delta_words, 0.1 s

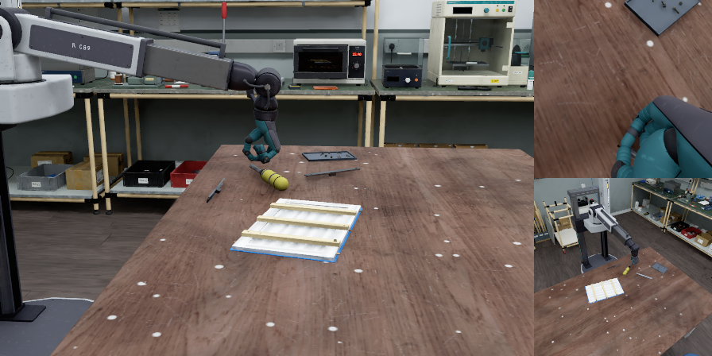R -51 376 1569, -63 77 -8, 71 62 34, 0, tips 18 43 103, 20 54 102, 7 32 72, -8 29 66, -17 31 58. Base. Camera 1165, 0 26 97, 100 0 0

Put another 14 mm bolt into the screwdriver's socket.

R left 4 down 6 away 9 tipnear 1 tipleft 2 open 1t500503498i500498499m500500500r500500499l501500500
